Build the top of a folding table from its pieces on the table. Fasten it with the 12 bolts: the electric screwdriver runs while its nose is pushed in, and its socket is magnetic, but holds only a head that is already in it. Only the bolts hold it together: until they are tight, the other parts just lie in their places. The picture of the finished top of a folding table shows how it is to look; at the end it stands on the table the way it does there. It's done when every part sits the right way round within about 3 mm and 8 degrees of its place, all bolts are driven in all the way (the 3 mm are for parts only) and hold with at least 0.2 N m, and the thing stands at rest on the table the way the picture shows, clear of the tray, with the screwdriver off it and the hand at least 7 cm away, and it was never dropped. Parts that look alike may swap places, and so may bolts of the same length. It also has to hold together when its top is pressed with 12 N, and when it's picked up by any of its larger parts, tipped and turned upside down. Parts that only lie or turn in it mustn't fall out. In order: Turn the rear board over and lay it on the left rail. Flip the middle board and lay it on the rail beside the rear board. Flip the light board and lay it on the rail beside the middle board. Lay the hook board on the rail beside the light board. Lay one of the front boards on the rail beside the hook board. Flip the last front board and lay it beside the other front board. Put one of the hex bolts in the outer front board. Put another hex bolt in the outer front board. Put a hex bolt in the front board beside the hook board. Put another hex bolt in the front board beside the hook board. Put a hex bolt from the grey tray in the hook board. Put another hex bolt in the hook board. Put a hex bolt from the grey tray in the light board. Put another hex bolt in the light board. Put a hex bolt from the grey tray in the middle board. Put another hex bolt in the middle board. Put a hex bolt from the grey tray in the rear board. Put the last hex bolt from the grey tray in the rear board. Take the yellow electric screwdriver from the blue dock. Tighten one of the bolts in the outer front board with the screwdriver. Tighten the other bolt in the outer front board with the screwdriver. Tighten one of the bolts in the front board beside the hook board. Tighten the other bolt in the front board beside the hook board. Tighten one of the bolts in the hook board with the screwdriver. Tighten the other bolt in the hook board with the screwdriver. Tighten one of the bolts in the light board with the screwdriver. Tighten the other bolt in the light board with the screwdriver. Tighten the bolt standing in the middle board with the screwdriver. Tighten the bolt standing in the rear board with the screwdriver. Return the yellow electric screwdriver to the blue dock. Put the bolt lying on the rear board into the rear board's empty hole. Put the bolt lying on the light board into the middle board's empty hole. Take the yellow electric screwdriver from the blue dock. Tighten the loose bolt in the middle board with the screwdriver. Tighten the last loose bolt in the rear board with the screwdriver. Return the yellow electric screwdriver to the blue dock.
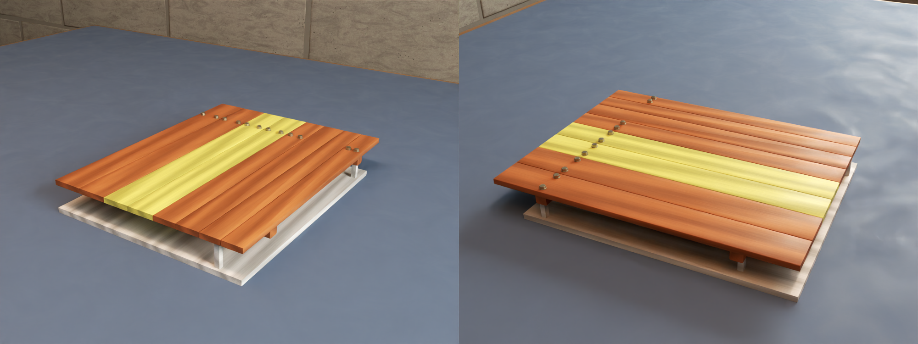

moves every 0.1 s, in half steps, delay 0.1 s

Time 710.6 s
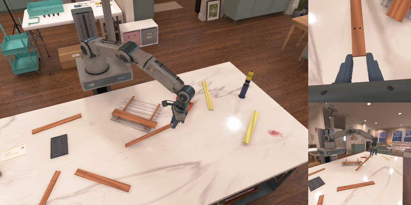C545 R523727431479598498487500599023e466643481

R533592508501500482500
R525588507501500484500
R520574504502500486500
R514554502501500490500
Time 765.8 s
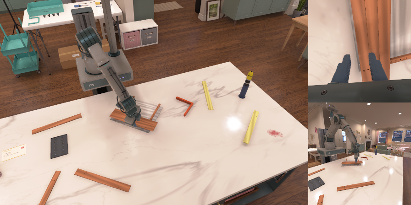C545 R467744451512597522543475587035e422614467

R412502437495532503500
R413500440495532503503
R413498440494532505500
R412500437496530505500
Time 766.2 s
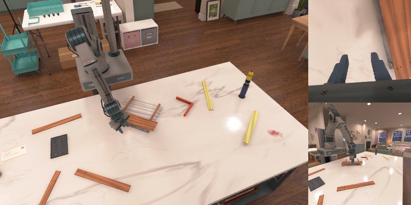C545 R450744438514598516562479576040e411613466

R410502437496530505500
R410502437496532505503
R411500435496532507500
R413500433496530507500
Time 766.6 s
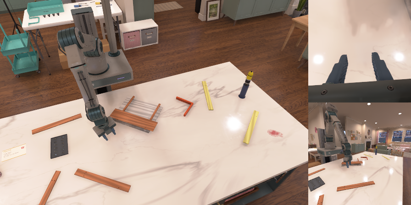C545 R431744425513599510578483560043e403614464

R414502436496530505500
R412502437496532505504
R410502438496532505500
R408502438496530507500
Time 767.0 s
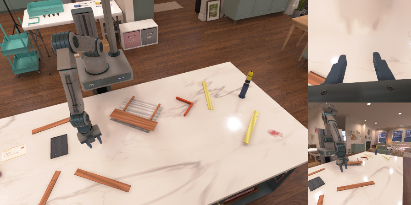C545 R413744411511599505590488542047e396617462

R410502438498530508500
R410502437498530506506
R412504437498532506500
R410504437498532508500
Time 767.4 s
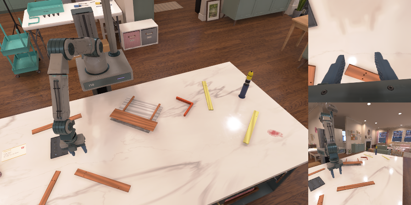C545 R394745398507600502597493521053e391623459

R412502437498530508500
R413502440498530506500
R420506446500528506500
R439514459501520504500
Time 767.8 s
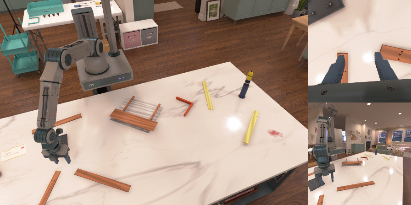C545 R375745385503600500600497498053e385634454

R467524478499512504500
R486526492
R499516498
hold
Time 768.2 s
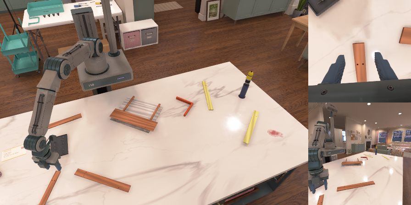C545 R367749379500600500599500488053e383644452

R500500500
hold
hold
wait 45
R500504500500500500495
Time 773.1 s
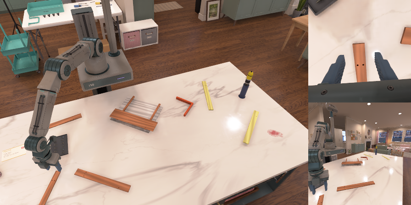C545 R367750379500600500599500488053e383644452

R498514499
R498526499
R496538499502502499496
R498542499
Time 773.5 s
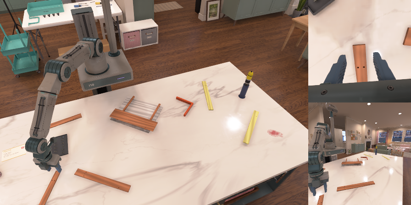C545 R366754379500600500599500488044e383646451

R498534499501502498496
R500524500500500500500
R500518500500500500497
R502514499
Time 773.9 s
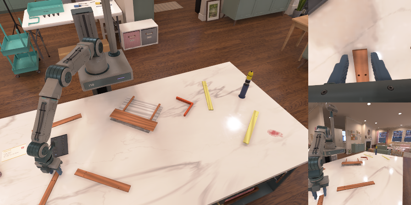C545 R366760379501600501599499487037e382653450

R502508499
hold
R500500500
hold
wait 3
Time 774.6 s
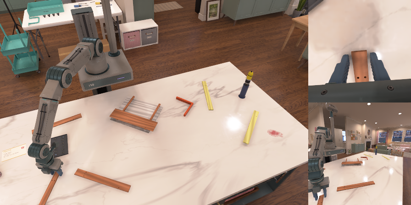C545 R366762379501600501599499487036e382655450

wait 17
R500500500500500500497
R500500500500500500496
R500500500500500500509
hold
hold
R500500500500500500497
hold
hold
R499500502500500500497
hold
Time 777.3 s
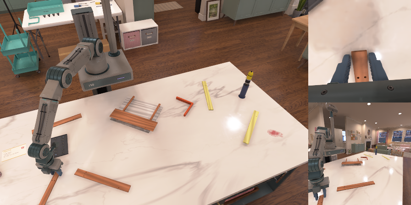C545 R366762379501600501599499487033e382655450

R500498500500500500497
hold
R500500500500500500497
hold
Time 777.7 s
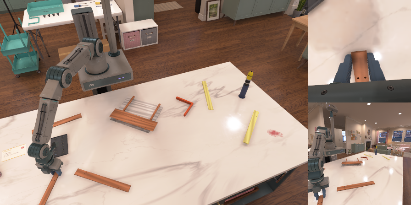C545 R366762379501600501599499487027e382655450

hold
R500500500500500500496
R500500500500500500509
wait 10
R502498501
R502486501
R502472501
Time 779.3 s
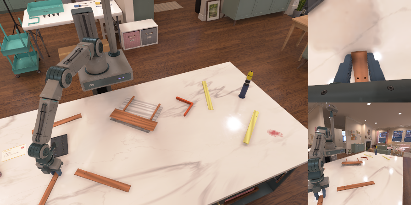C545 R366762379501600501599499487027e382655450

R501456498
R501446498498500501509
R499438496
R500432494
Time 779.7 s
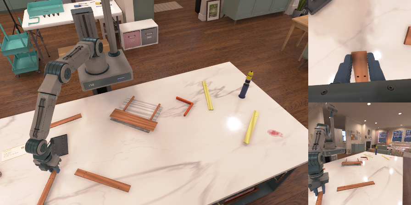C545 R366752379500600500599500487027e382648451

R500424494
R500414494
R499408496
R499406496
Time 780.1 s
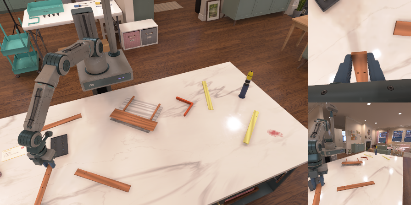C545 R366736377500600499599500487027e383638453

R500408492
R499406487
R499408483
R497410482
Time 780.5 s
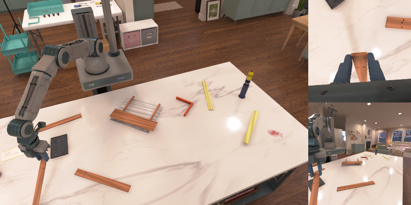C545 R366716375500600500599500487027e384630456

R495412480
R495410480
R497412482
R500414485
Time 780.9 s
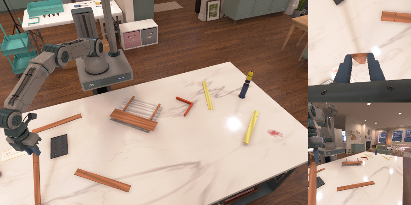C545 R365697371500600500599500487027e383629457

R499432489
R498452493
R499478496
hold
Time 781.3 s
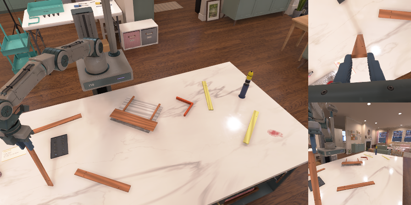C545 R365684369500600500599500487027e382633455

R502500501
hold
R500500500500498500500
R500500500
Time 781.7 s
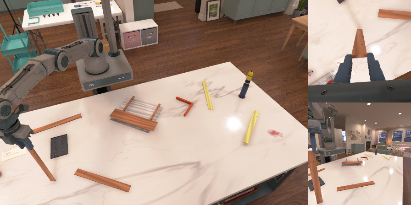C545 R365684369500600500599500487027e382634455

hold
hold
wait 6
R501500502
R507496512502496499500
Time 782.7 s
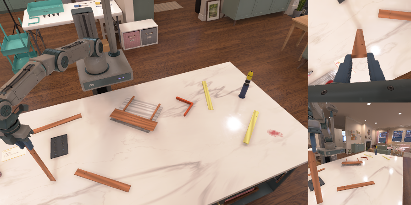C545 R365684369500600500599500488027e382634455

R516490530504490499500
R531480553508480500500
R541476574513474499500
R548476587515470500500
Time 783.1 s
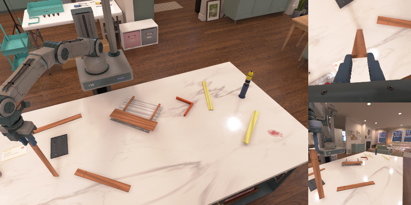C545 R369683375501600503600500495027e385623459

R551482590516468501500
R553486590516466503500
R551492590516466503500
R551496592517468505500
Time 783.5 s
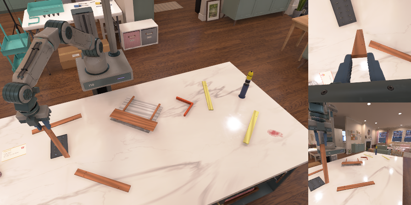C545 R379679393498599513598500518027e391605471

R551498592517468505500
R551498590515468504500
R551500590515468506500
R549500591514468508500
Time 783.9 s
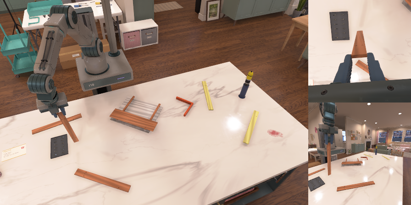C545 R389678412490597522591500541027e397593482

R547498591514468508500
R547498589514466508500
R550502585514466510500
R551512581514468510500
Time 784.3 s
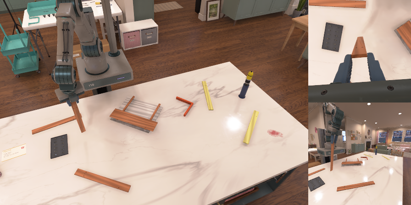C545 R399678431479594528579500561027e403586494

R550520579512470510500
R547530574511470512500
R549536562509470511500
R562536524506480508500
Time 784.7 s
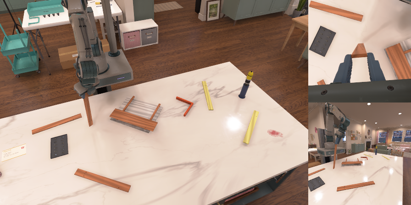C545 R410682448465589529563500578027e408582501

R574532488503490503500
R580528461502496501500
R581528451499498498500
R581530449497500495500
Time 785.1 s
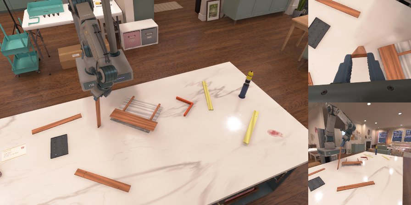C545 R424689448459587528555499584027e415587495

R580534448494500492500
R578538448493500490500
R577540449493500488500
R574544453493500488500
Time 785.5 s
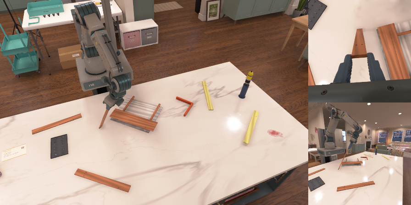C545 R441696437462589525554499584027e423596485

R572548454491500489500
R567556455491500487500
R565562454491500487500
R560566457490500485500
